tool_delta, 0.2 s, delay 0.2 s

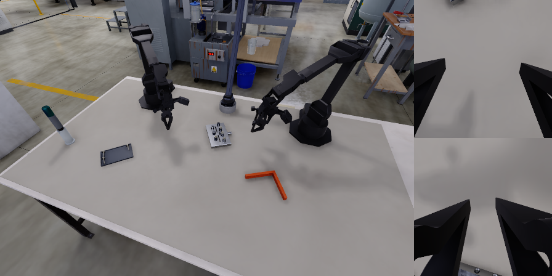R -203 647 728, 3 94 -34, -23 33 91, 22. L 211 625 698, -30 95 10, 34 1 94, 66. Camera 738, -1 71 71, 100 2 0

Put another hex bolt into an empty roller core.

R542502506498494530500
